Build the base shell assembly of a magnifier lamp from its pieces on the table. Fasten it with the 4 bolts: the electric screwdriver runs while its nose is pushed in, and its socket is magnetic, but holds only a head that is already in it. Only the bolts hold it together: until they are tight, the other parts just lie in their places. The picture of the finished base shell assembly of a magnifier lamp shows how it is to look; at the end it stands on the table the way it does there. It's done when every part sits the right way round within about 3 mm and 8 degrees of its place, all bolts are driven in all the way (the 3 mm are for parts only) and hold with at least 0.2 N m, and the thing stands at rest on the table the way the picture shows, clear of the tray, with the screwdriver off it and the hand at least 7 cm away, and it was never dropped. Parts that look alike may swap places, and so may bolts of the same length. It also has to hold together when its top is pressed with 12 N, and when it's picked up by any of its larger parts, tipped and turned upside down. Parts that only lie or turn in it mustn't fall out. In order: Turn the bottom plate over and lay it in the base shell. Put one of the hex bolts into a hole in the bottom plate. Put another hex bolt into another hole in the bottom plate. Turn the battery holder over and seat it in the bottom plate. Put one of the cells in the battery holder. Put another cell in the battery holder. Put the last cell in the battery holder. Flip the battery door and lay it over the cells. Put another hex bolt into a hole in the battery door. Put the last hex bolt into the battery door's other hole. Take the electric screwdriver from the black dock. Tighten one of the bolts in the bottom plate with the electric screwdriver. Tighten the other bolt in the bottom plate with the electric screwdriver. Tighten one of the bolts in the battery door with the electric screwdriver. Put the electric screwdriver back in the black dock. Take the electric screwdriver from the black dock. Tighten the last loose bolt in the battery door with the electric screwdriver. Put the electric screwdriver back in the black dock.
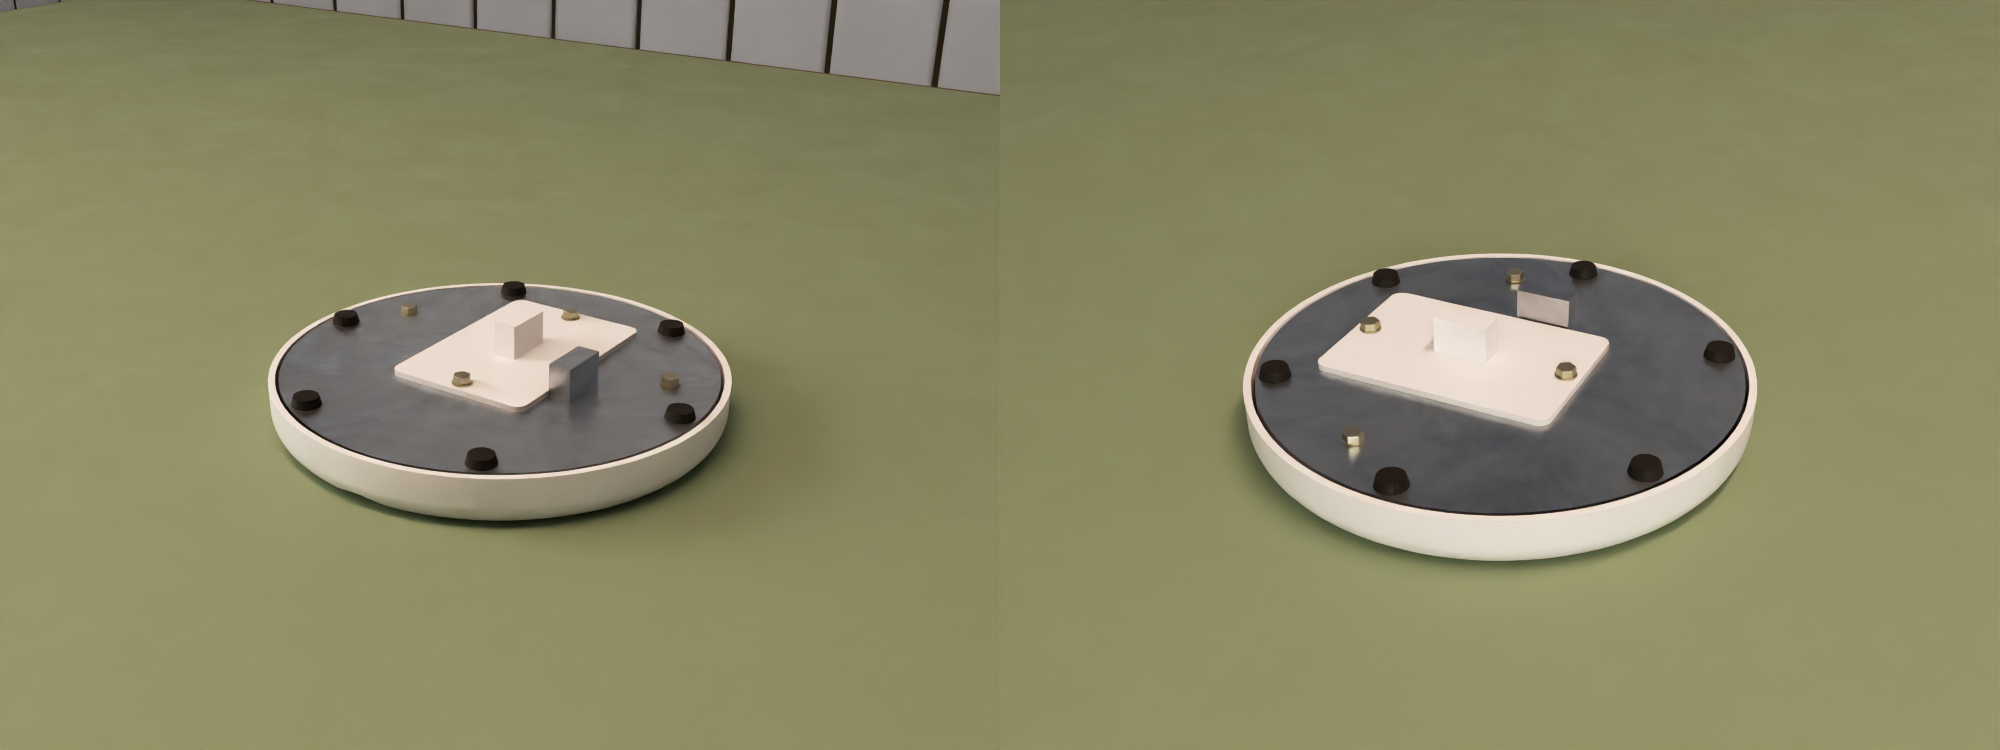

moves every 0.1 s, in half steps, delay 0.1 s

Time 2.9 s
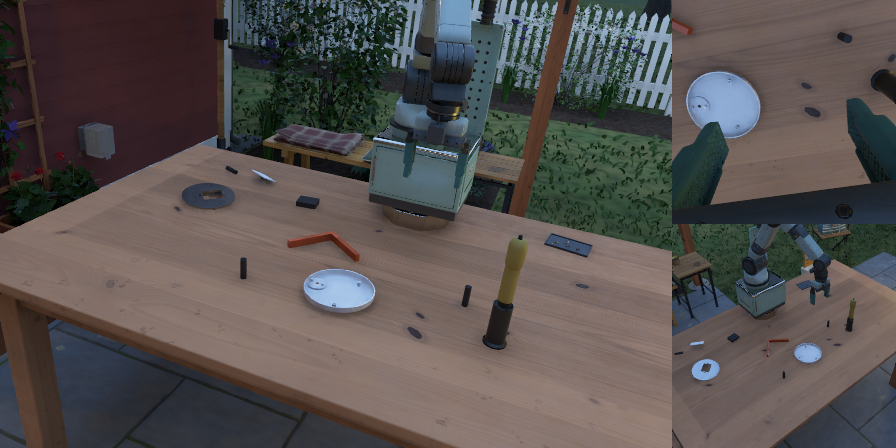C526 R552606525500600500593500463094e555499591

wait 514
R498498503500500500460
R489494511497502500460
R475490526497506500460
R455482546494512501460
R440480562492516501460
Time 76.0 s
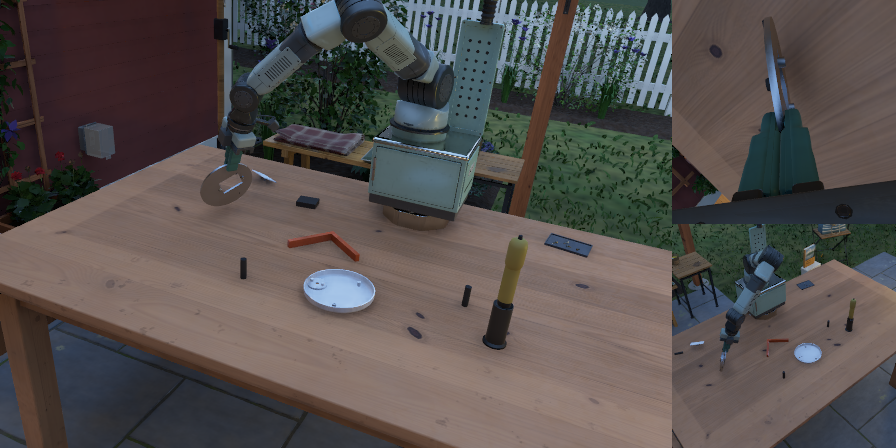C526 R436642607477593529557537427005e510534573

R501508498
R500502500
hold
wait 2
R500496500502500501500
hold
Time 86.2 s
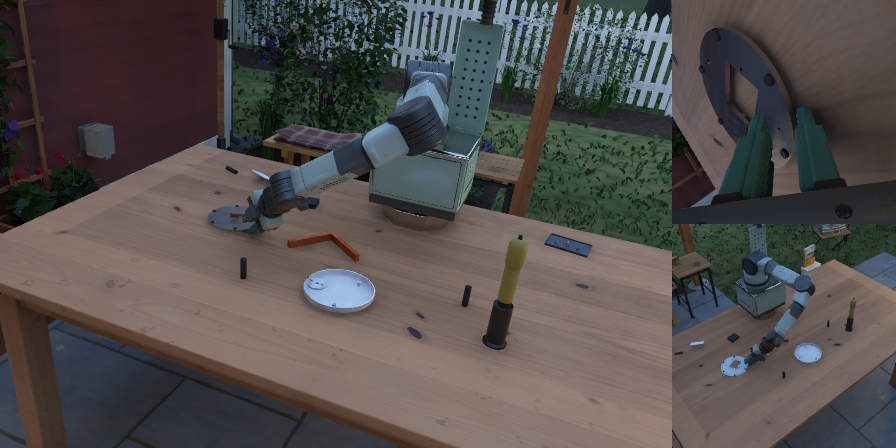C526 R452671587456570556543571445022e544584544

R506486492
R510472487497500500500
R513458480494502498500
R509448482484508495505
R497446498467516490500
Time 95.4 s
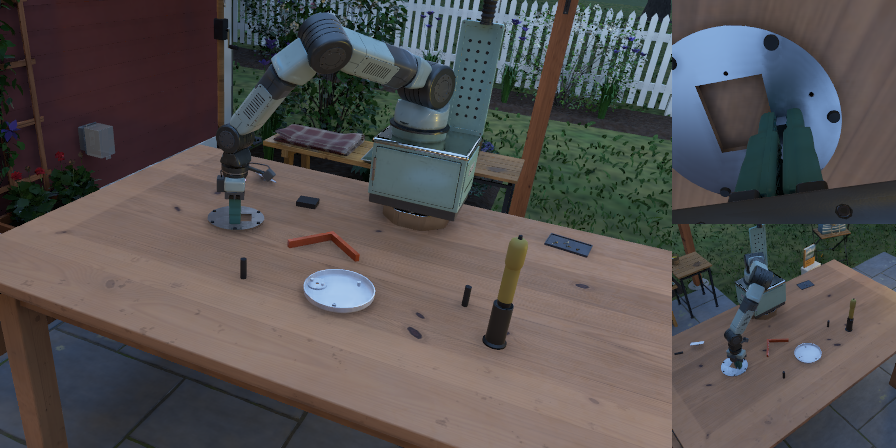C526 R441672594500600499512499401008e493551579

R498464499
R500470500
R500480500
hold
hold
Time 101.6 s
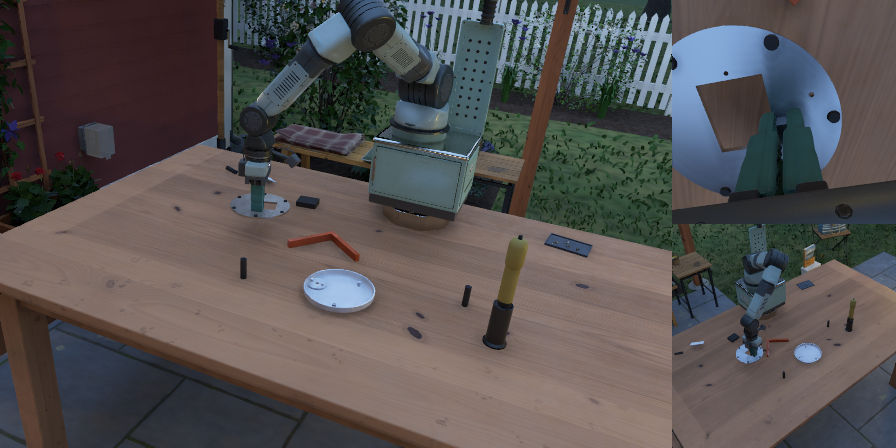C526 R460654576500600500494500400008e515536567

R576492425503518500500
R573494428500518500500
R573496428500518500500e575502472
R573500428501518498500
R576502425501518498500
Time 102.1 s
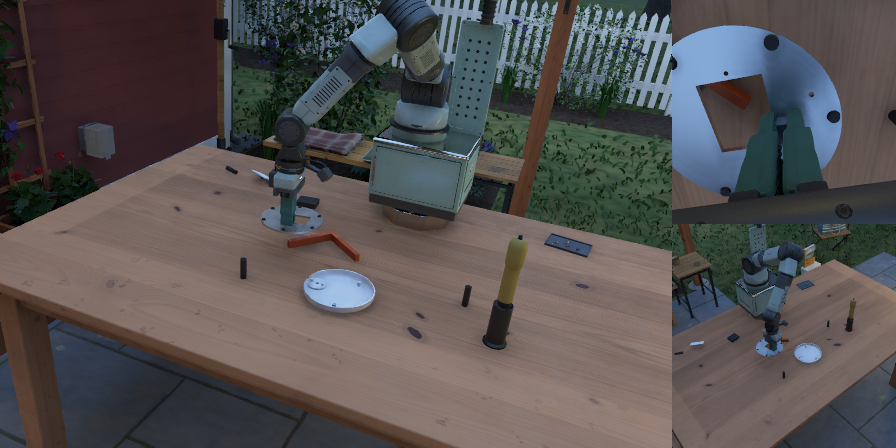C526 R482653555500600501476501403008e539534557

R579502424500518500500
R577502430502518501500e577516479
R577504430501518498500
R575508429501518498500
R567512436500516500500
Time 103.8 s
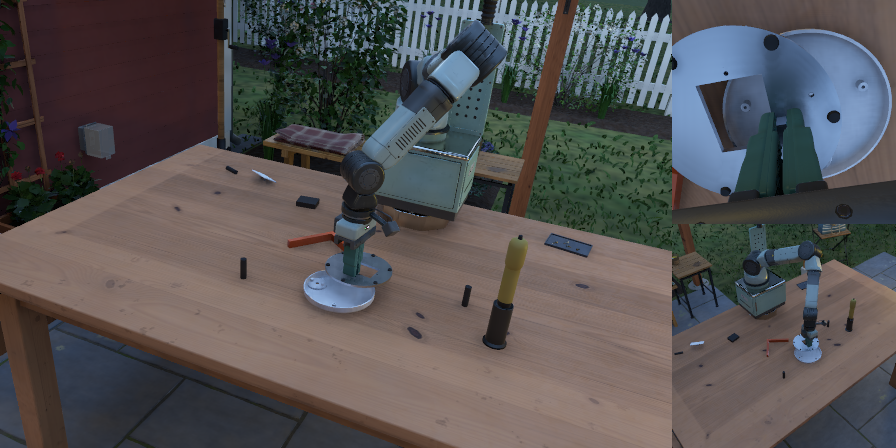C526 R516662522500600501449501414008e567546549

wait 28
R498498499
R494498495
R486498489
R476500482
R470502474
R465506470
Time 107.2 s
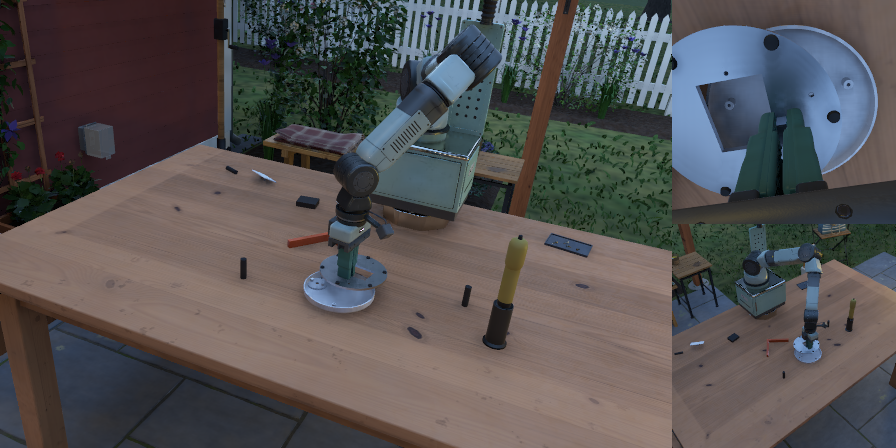C526 R512663518500600501449501414008e564549548

R465512473
R474520478e481536488
R487520487
R494516495
R498506499
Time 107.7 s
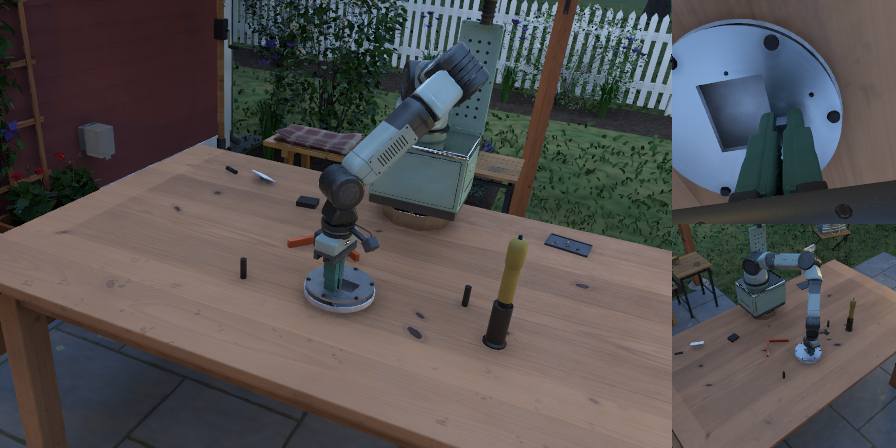C526 R506668514500600501449501414008e560556546

R500502500
hold
R500496500501500498500
hold
hold
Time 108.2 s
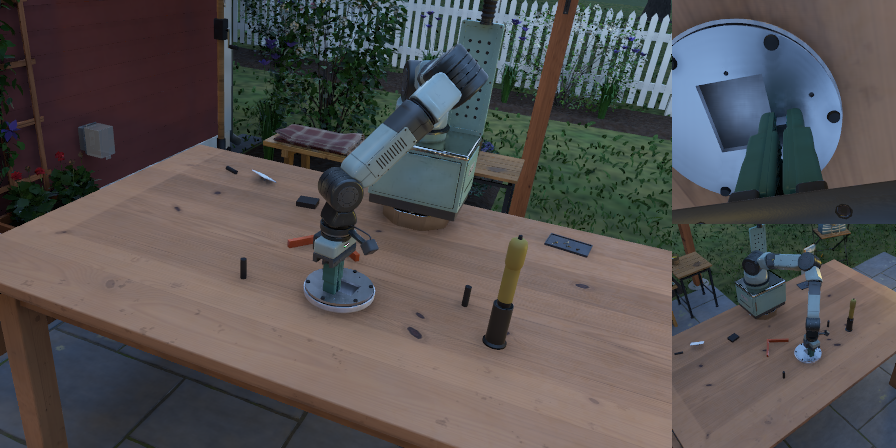C526 R506669514500600501449501414008e559557545

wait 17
R500498503
hold
R502502501
R500504500
R500506500
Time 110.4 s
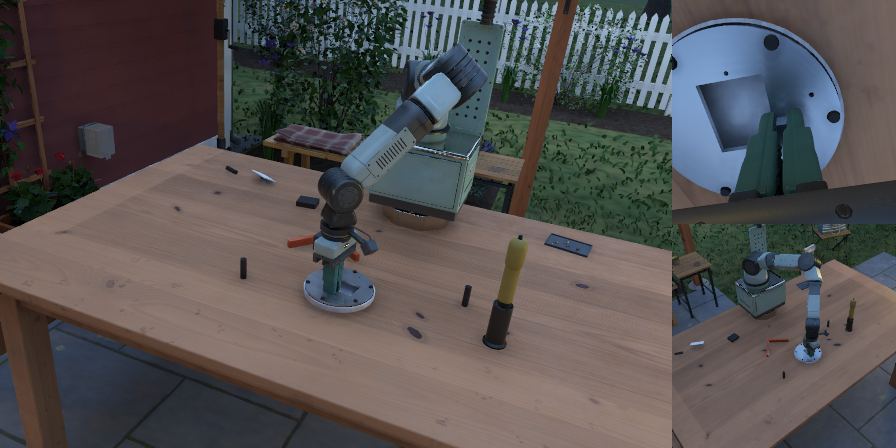C526 R506670514500600501449501414008e559558545

R500504500
R502504501
R502502501
hold
hold
hold
hold
hold
hold
hold
hold
hold
hold
R500502500
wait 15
R500506500500500500514
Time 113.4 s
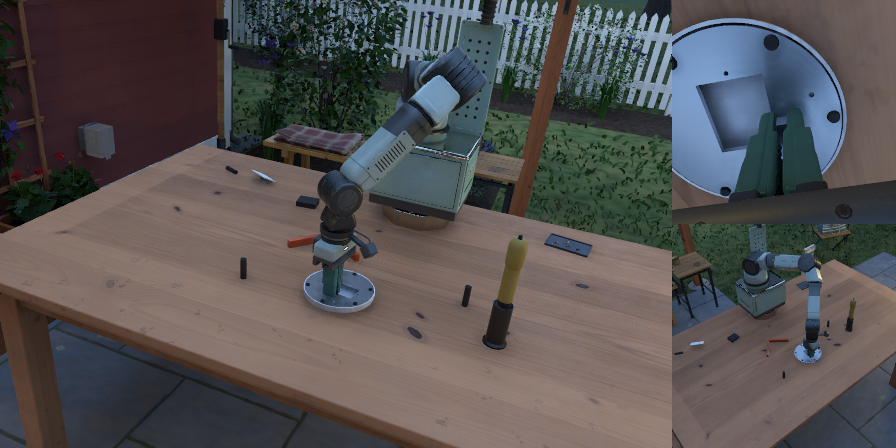C526 R506671514500600501449501414008e559559545

R500506500500500500512
hold
R498504496
hold
hold
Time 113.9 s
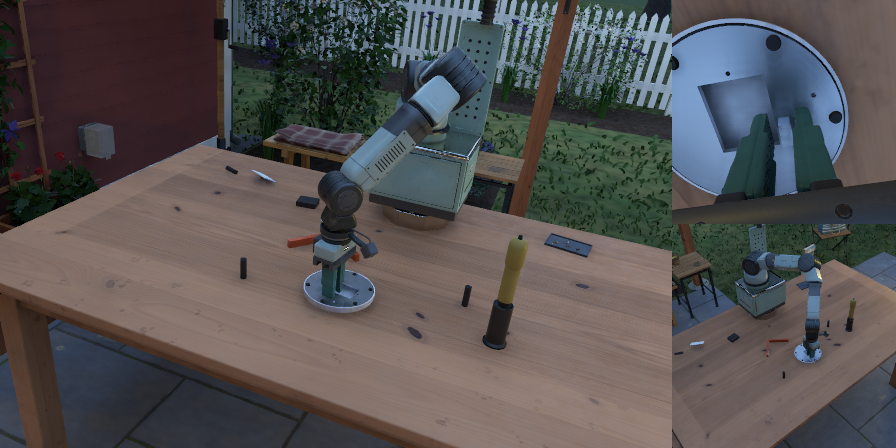C526 R506671514500600501449501414019e559558545

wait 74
R498496499
R498484499
R498478499e495478506
R500486500e473466509
Re453462515
Re448464515
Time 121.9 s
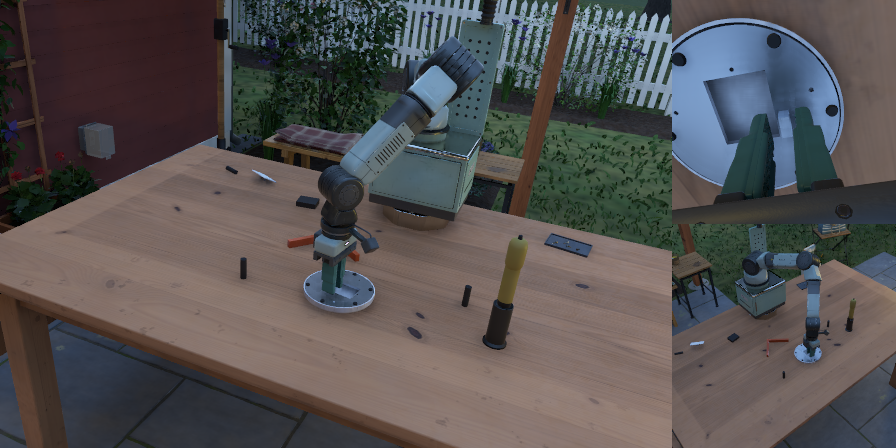C526 R506668514500600501449501414020e557554546

Re447468517
Re449474517
Re449478517
R502494501500500500492e458476518
R514468505500498500500
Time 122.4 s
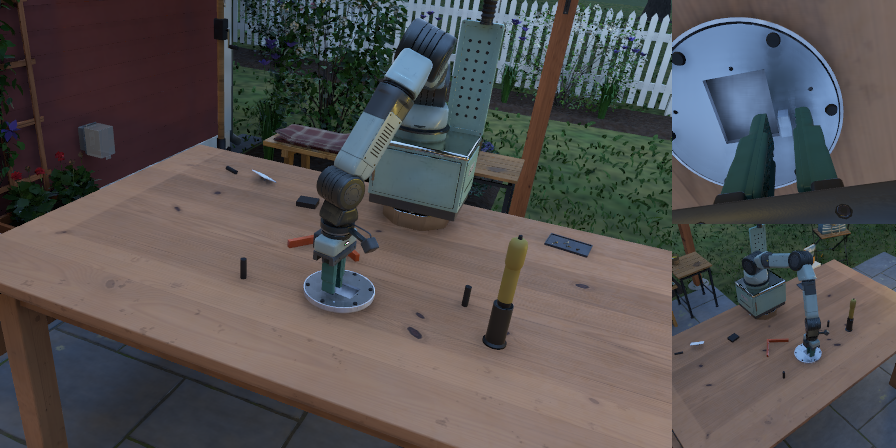C526 R506667514500600501449501414020e541545551

R527442514500494500500
R549428525500490500500
R568432537500488500500
R583450546501488498500
R591466552501488498500
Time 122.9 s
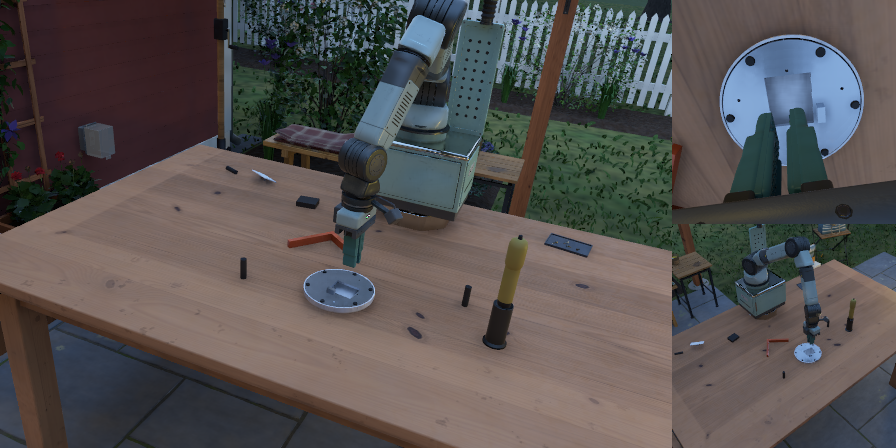C526 R520652522500600501456501410012e550528560

R594480555500488500500
R598484556500486500500
R598488556500486500500
R598490553501488498500
R595494553501488498500
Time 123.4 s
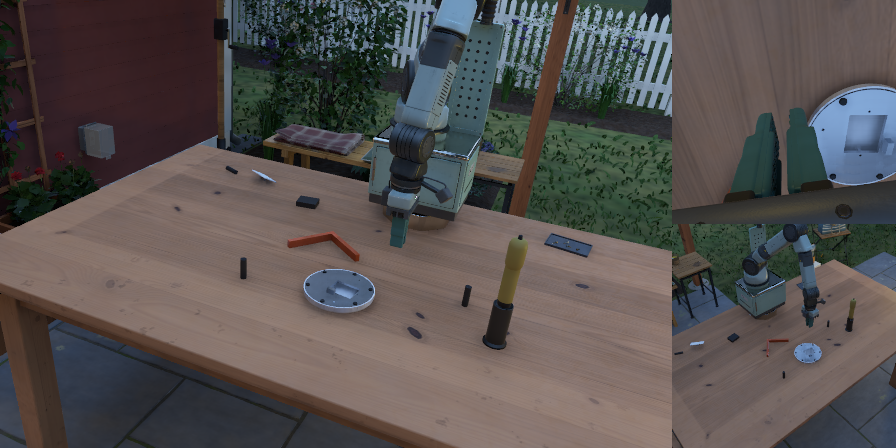C526 R546648536500600500467500406012e563516568

R595498553500488500500
R595500553500488500500
R594500552502488501500
R597500552501488498500
R600500554501488498500
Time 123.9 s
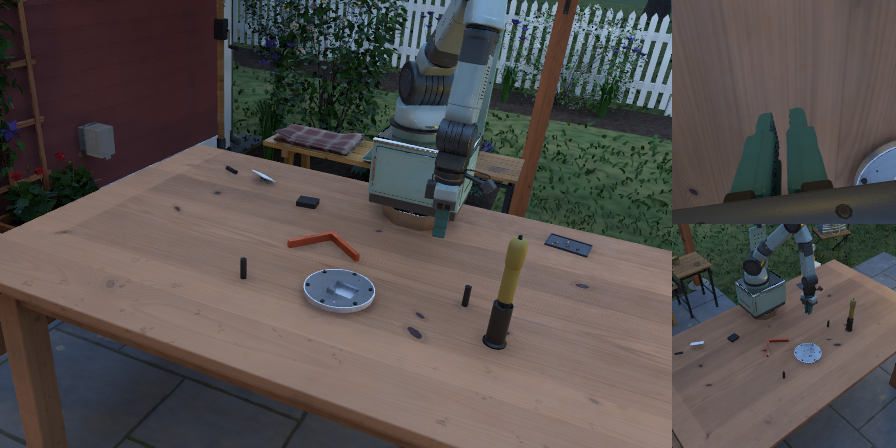C526 R571647550500600500478500402012e577512576

R595498553500488500500
R600498554500486500500
R597500552500488500500
R597502552500488500500
R594502552500488500500
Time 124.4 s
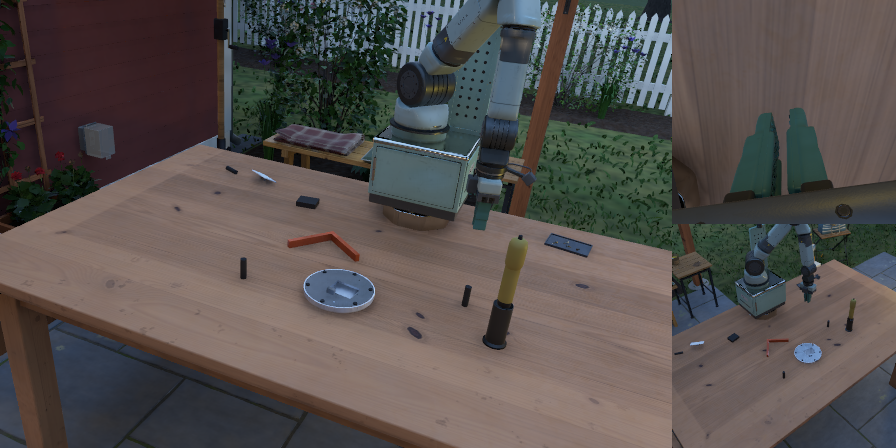C526 R597647564500600500489500401012e595510586

R597502555501486498500
R598500553501488498500
R597500552500488500500
R595498553500488500500
R597498555500486500500
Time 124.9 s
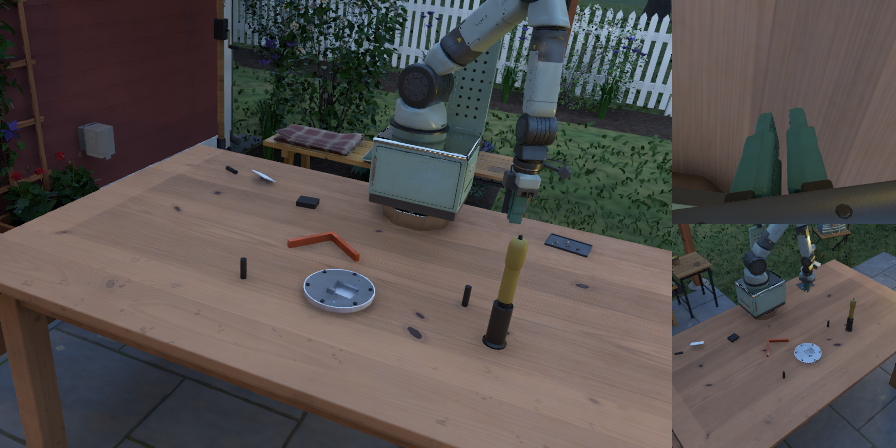C526 R622648578499600500501500400012e612512602

R598500553500488500500
R598502556501488498500
R594506552500488497500
R595510553498486499500
R595516553500486500500e541530549
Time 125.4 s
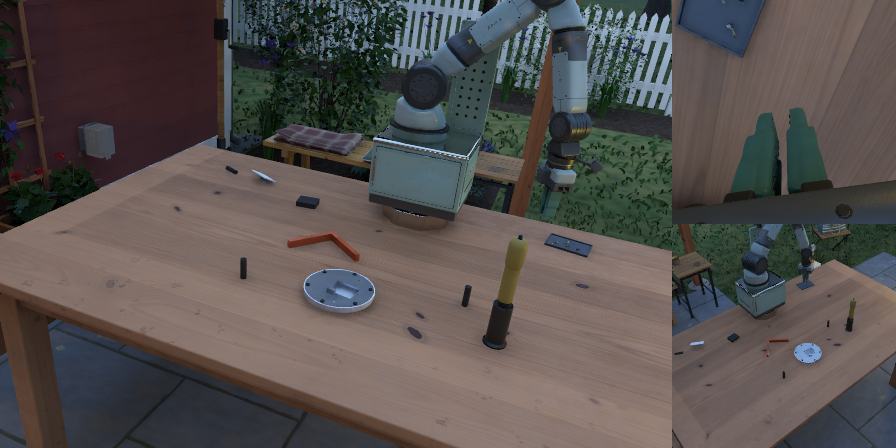C526 R647649592500600500512500401012e624516620

R594520552500488500500e537534534
R583530546500490500500e535538514
R568540537500490500500
R541540522e526536492
R517534511
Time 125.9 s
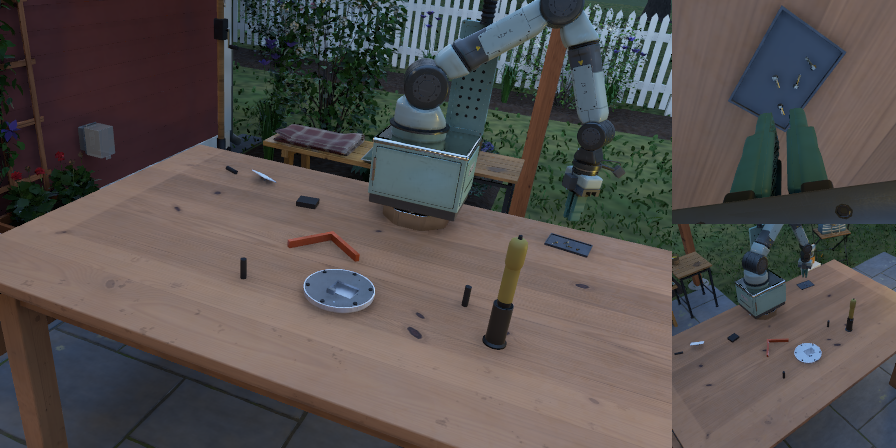C526 R666657603499600500521500402012e634527625

R504518501
R500506500
hold
R500500500
hold
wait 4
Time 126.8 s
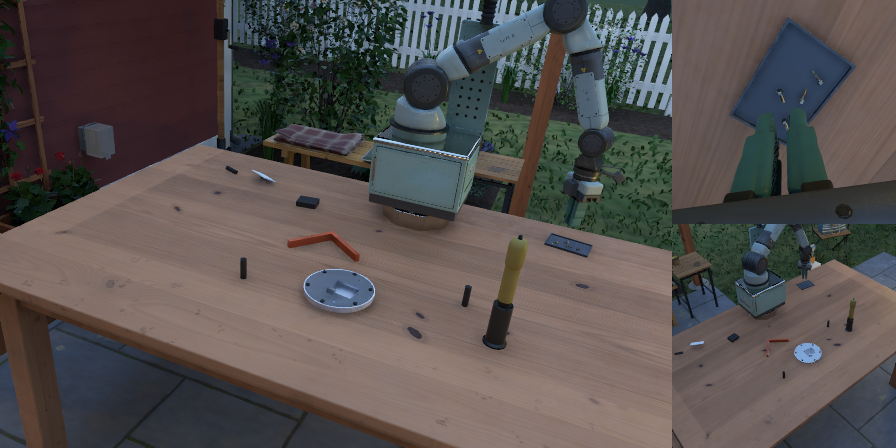C526 R667659603499600500521500402012e635528623

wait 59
R503508502503496500500
R509520505508492499500
R514538505514488498500
R518554509518484499500
R515554509516486499500
R508542506
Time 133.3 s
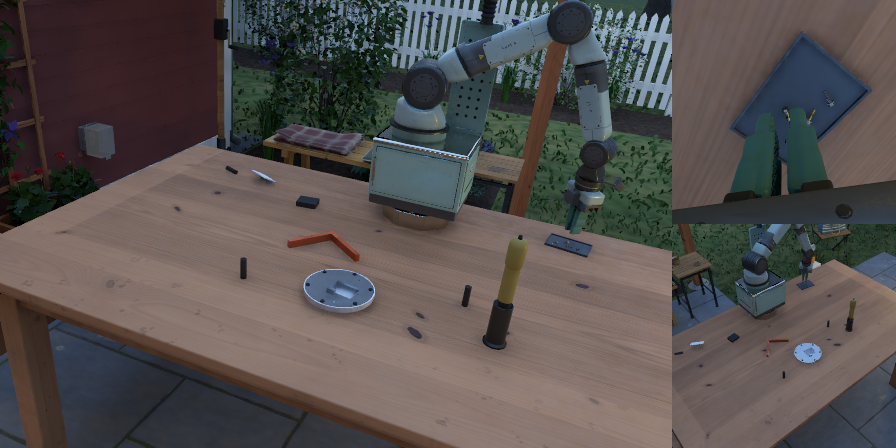C526 R670667604500600509529509405012e637535615

R503524502
R503510500
hold
hold
hold
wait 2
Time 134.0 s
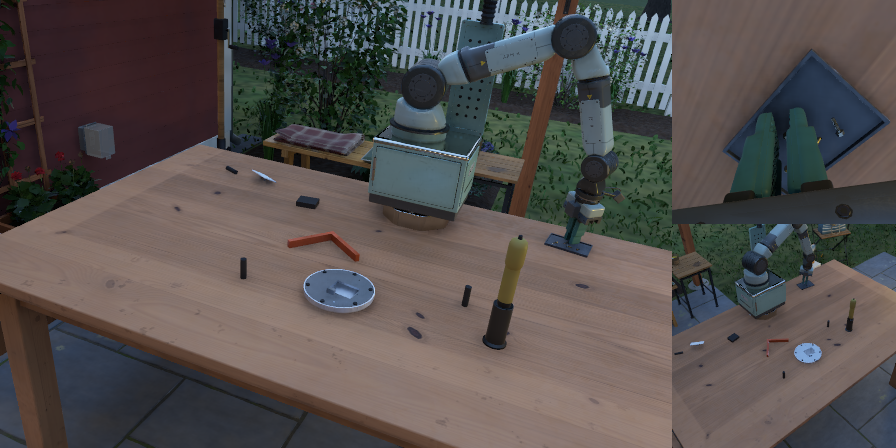C526 R671673605500599512532512406012e639540611

R500502500
R500506500
R500510500
R500512500
R500508500
R500500500
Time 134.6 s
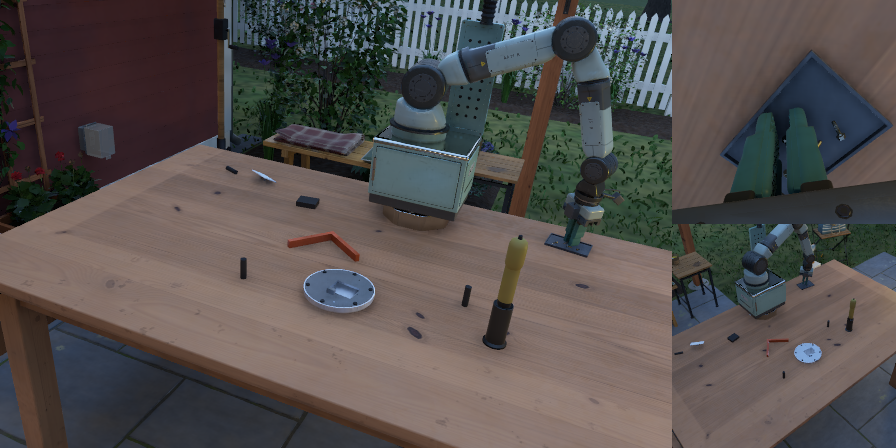C526 R671674605499599512532512406012e640542611

hold
R500500500
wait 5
R500500500500500500488
hold
hold
hold
hold
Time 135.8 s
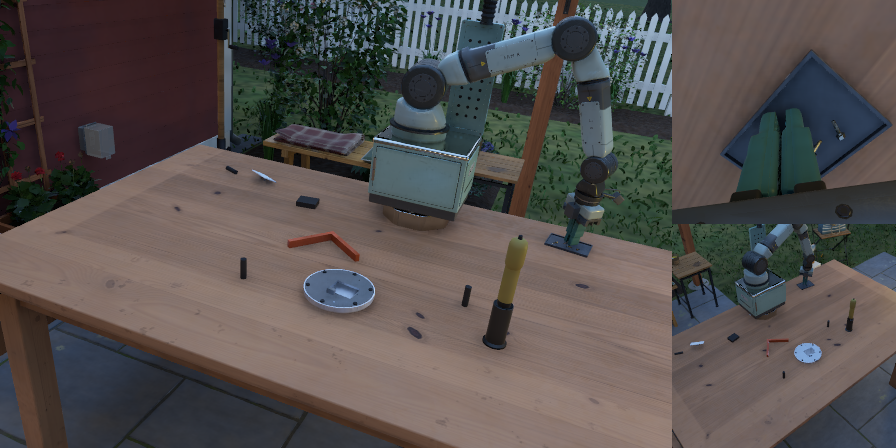C526 R671674605499599512532512406006e640541611

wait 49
R500488500
R498474499
R489456494500494503500
R475442486501486506500
R450440469500472510500
R426450455502460514500
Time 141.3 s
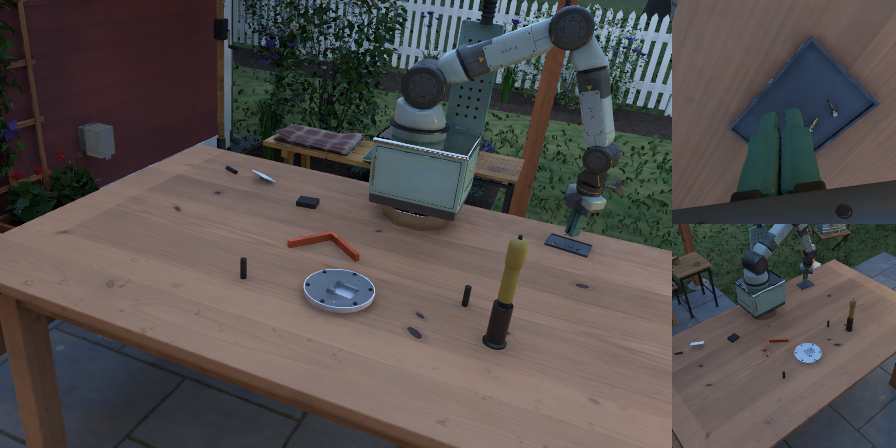C526 R667664603496599512538512409006e635532612

R410462446504452518500
R407474444505452519500
R403484443508452519500
R398490442510450520500
R397492441511452519500
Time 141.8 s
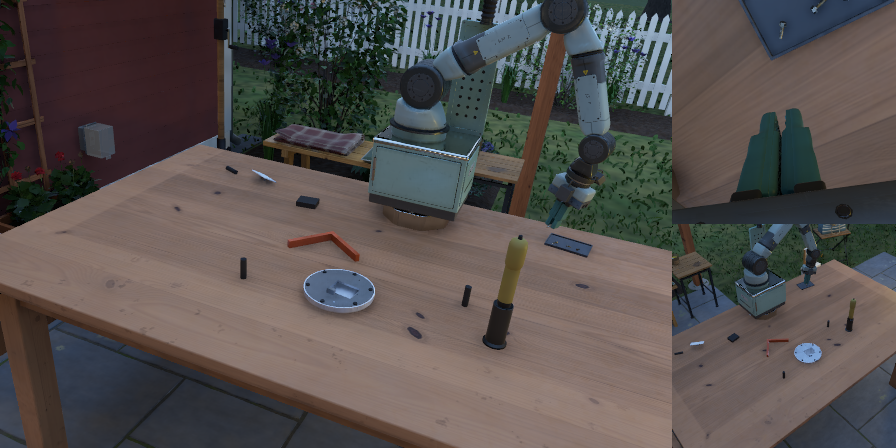C526 R646656590479597511567523430006e628526606

R397494441511454519500
R395494439514454518500
R395496439517454521500
R401498441518456519500
R400500440520456520500
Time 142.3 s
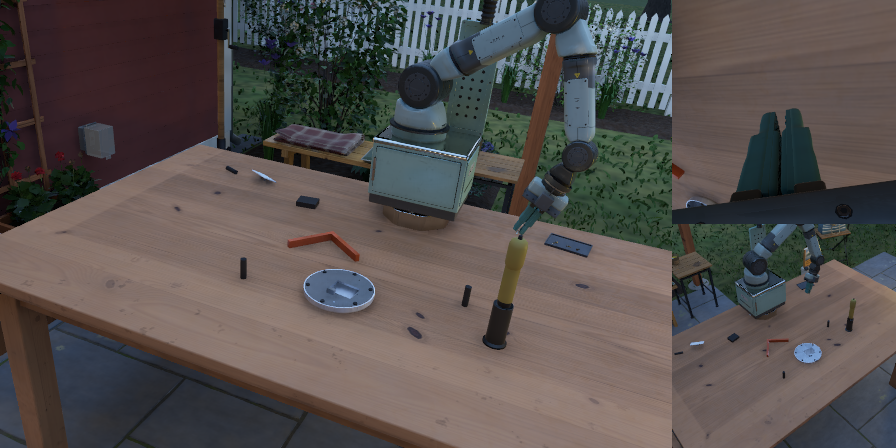C526 R619654574459591509585542467006e623526595

R403498443521458519500
R403496443523458520500
R403496443525458520500
R403498443527460521500
R401500441528462519500
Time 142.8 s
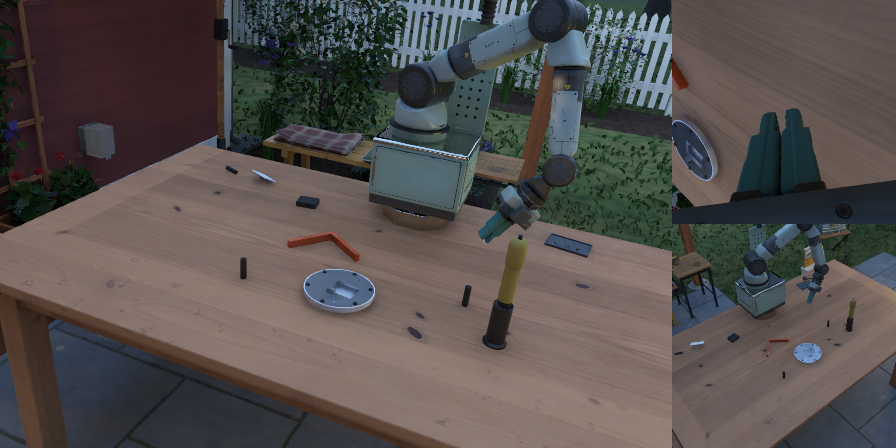C526 R593654559441580507580558511006e618531583

R402500440528464519500
R401498439530464520500
R404496438533466520500
R402494437534468521500
R398492436534468521500
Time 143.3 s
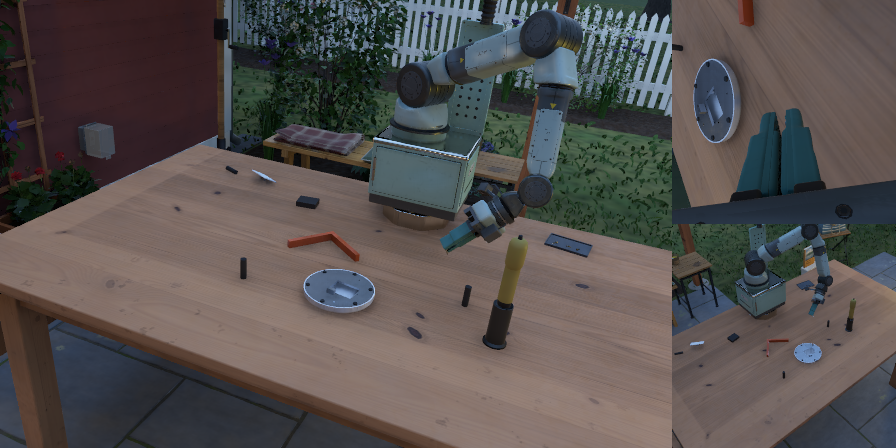C526 R564653541424565506556561555006e609540568

R399494437535470520500
R401496441537472521500
R404496441539472522500
R404496441540474521500
R407502441540476521500
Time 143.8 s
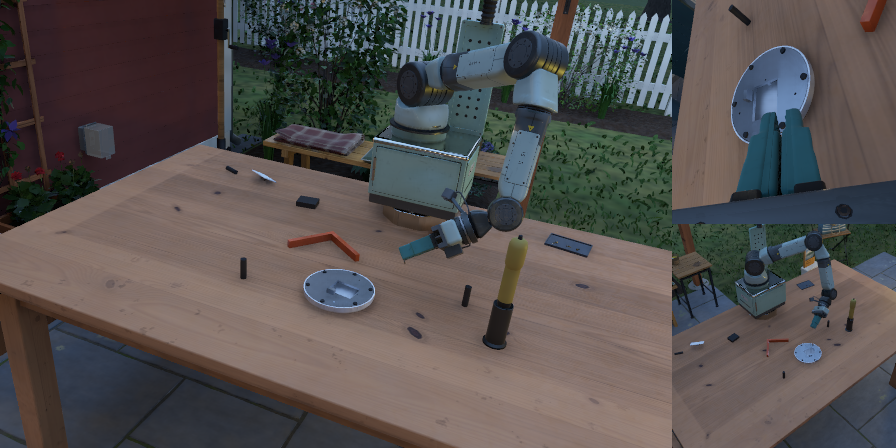C526 R538651525412547504527545585006e599551556

R407508441541478522500
R407512441541480522500
R407516441541482522500
R419530448538484519500
R438544460529488515500
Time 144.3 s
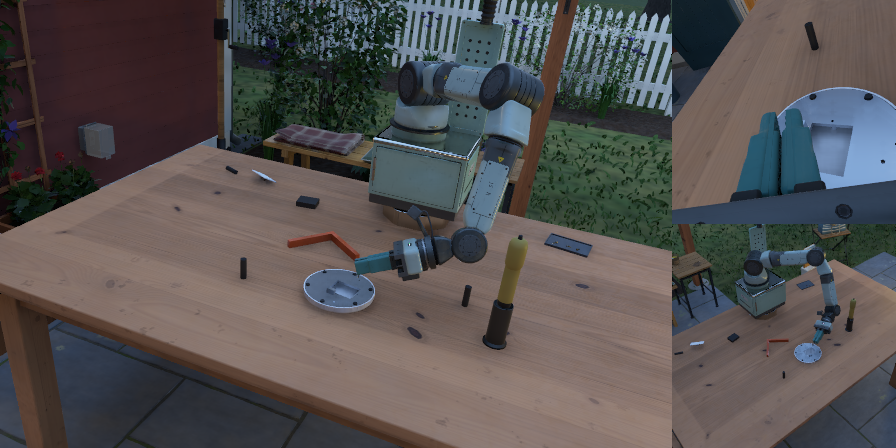C526 R513654510404528502506512599006e586570547

R462548473518494509500
R486544489508496503500
R502526497
R503512500500500500500
hold
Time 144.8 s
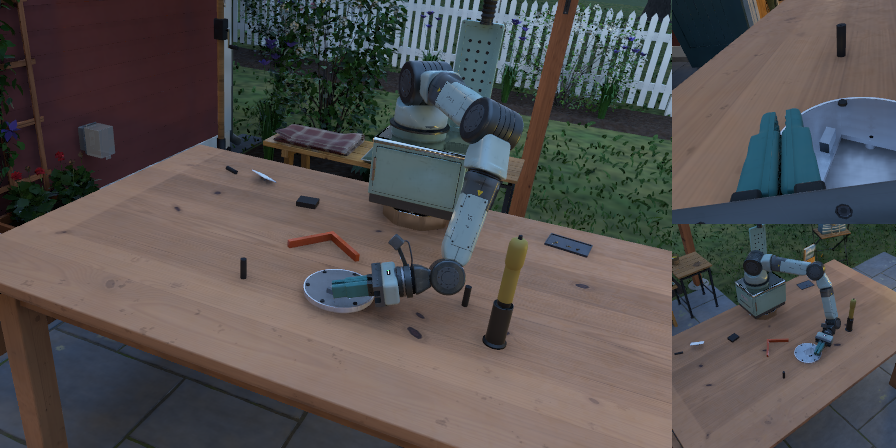C526 R506663505403522501501500600006e582582545

hold
hold
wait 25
R499502502
R498504503
R498506503
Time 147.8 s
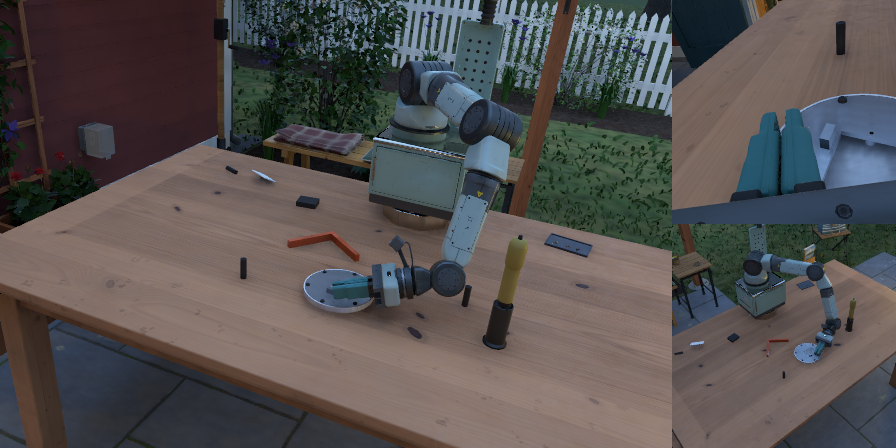C526 R506664506403523501501500600006e582582545

R499506502
R500506500
R500506500
hold
R497506500
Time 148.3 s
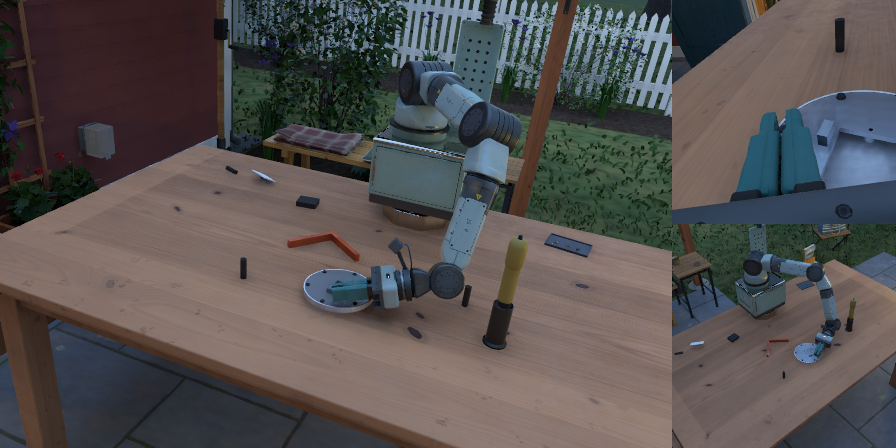C526 R506665506403522501502500600006e582583545

R497506500
R500506500
R500504500
hold
hold
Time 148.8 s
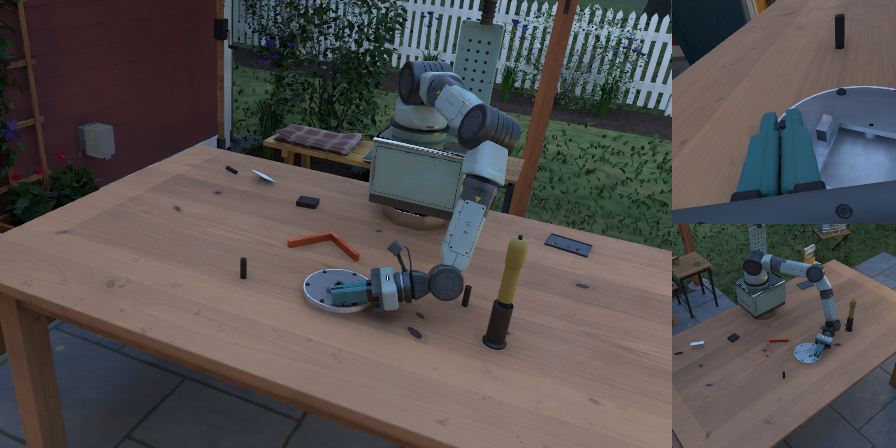C526 R506667506403523501501500600006e582585545

hold
hold
hold
hold
R500500500500500500514
R500500500500500500506
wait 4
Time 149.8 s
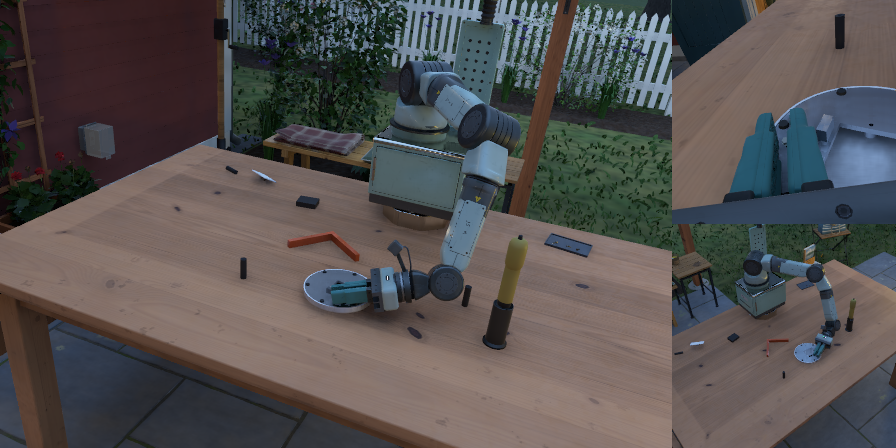C526 R506667506403523501501500600012e582585545

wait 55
R504492501
R512482501
R519460502498500499500
R524440508494502498500
R540428521482506491500
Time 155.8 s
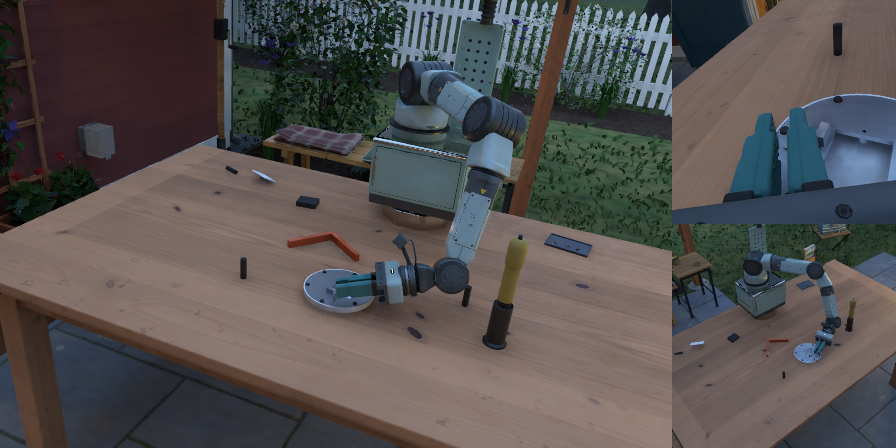C526 R510659507403523501502502600012e585576546

R559432535465510483500
R577444547453514479500
R586460556450518477500
R591474562450522474500
R592484564450526474500
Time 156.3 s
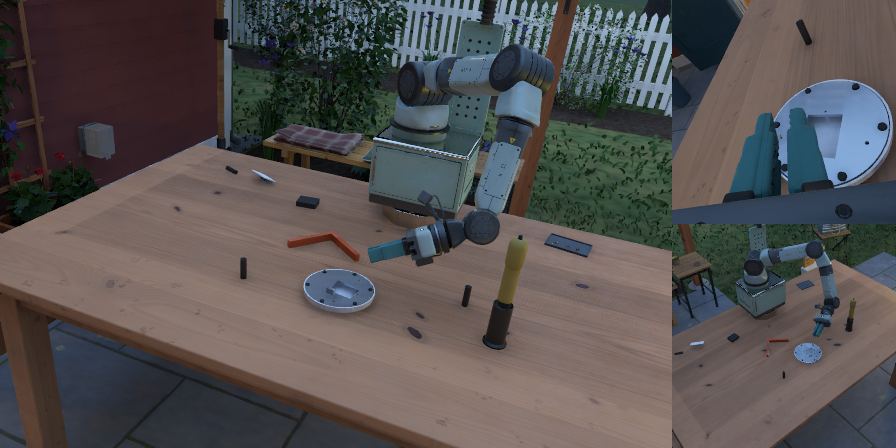C526 R529646519409542500518538591012e597550556

R595494563453528476500
R597498565456528476500
R601500565456530476500
R598500563458532475500
R601502563458534475500
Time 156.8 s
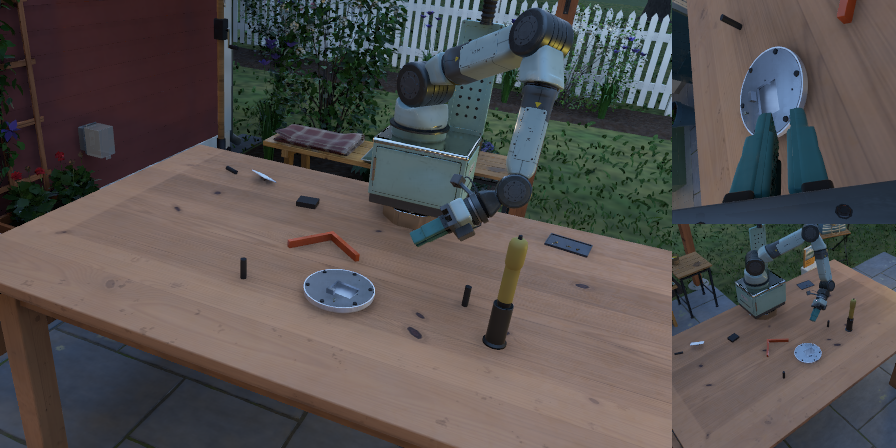C526 R554645536421561501549563560012e607535569

R598504560461536475500
R595506560463536476500
R595506563464538475500
R598506566466540476500
R598504563468542476500
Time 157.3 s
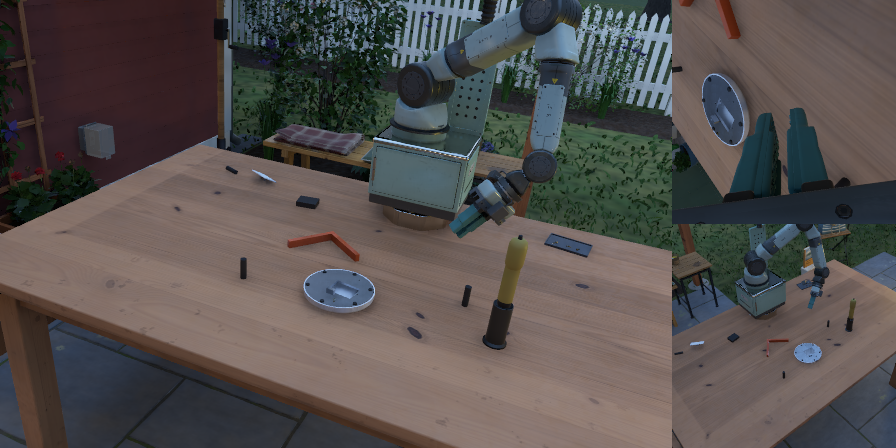C526 R577646551435576500574564521012e612527581

R598504563470542477500
R598504563471544475500
R596506562474544475500
R596506562476544476500
R598504563478546476500
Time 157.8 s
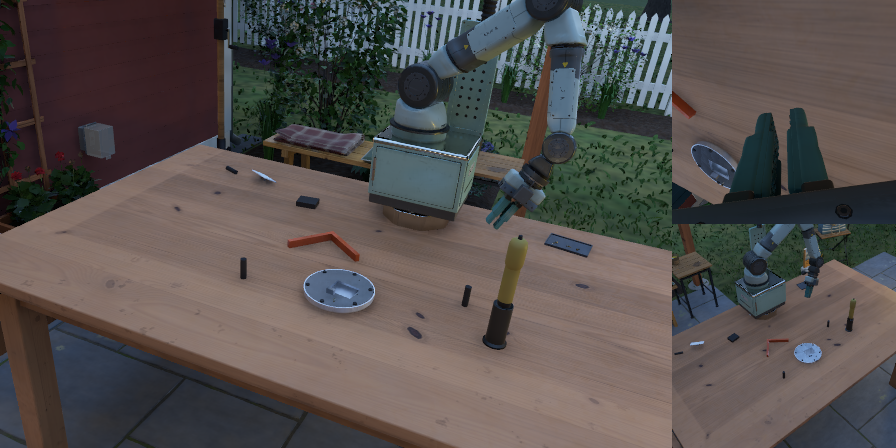C526 R606647569454589500585543469012e619520598

R599502561480548474500
R596502559481550475500
R597504557484550475500
R600506560487550475500
R598508560488550476500
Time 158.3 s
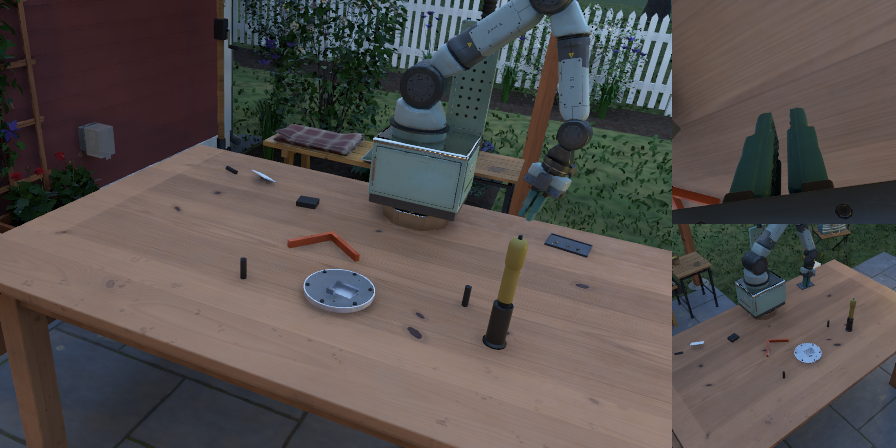C526 R629648583473596500571520432012e621517608

R599512561490552474500
R599516559492552474500
R591526555496548476500
R576538549497542480500
R553542533498530486500
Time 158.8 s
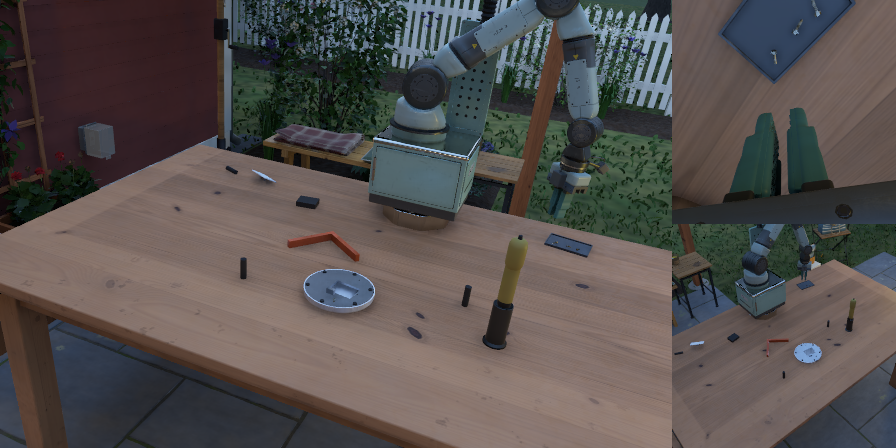C526 R656654600496600500532501405012e629522620

R525538517499514492500
R508524506
R502510501
R501502498500500500500
hold
